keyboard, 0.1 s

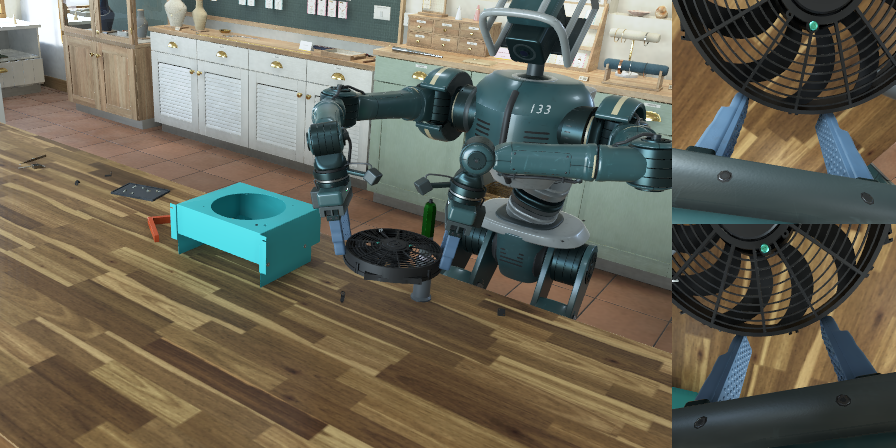R 41 566 1285, 20 98 -3, -17 0 -99, 63. L 240 572 1253, -17 98 4, 15 -1 99, 62. Base. Camera 770, 2 38 92, 100 -5 0

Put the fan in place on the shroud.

R> x3 L> x2 B 0 -5 0.1
